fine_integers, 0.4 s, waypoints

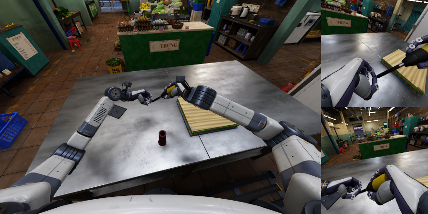R 557 -31 226, 26 68 -69, 96 -23 13, 27, tips 15 24 124, 24 66 126, 6 66 125, -10 43 56, -22 42 51. L 586 54 126, -24 -73 -64, -96 27 5, 0, tips 18 -41 106, 19 -53 108, 7 -45 64, -10 -43 57, -22 -41 52. Base. Head 0 48. Camera 129 0 595, 67 0 -74, 0 -100 0
55731,-3118,22593,-19804,-16543,-9612,2684,1532,2410,12418,2366,6564,12568,611,6624,12544,-1009,4330,5585,-2162,4167,5108,58608,5436,12582,14294,-18495,6178,0,1810,-4102,10645,1944,-5344,10765,685,-4498,6436,-1020,-4254,5738,-2161,-4128,5195,0,0,0,5,8367

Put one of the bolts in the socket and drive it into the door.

55699,-3086,22642,-19801,-16548,-9607,1171,1863,5326,11417,2264,5247,12066,536,5426,12049,-1024,4356,5558,-2090,4079,5185,58174,5637,12733,14290,-18501,6181,53,1814,-4532,10381,1997,-4982,10566,684,-4501,6429,-1029,-4273,5720,-2124,-4129,5184,6,-25,3,0,8371
